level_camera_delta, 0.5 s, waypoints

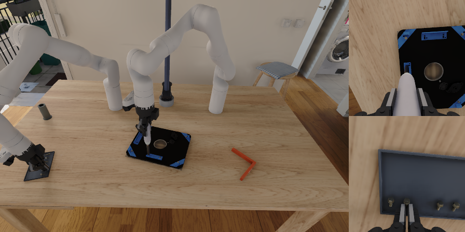R -562 753 516, 18 98 6, -35 0 94, 3. L -99 581 598, 0 100 0, 32 0 95, 30. Camera 783, 2 64 77, 100 -4 0

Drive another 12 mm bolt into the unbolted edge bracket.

R500501501500500500497 L500503501500500500471
